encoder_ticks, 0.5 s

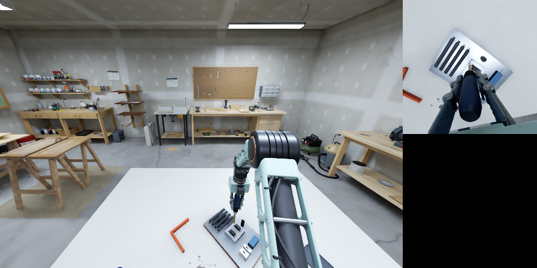R joints 6 42 0 93 0 45 -6, 564 -60 195, 0 0 -100, 0 -100 0, 29. Torso joints 436. Base. Camera 13 135 851, 93 0 -37, 0 -100 0
2118,2522,2045,3108,2049,2562,1974,29,436,0,0,2048

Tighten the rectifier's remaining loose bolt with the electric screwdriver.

2127,2515,2046,3129,2050,2548,1965,15,436,0,0,2048
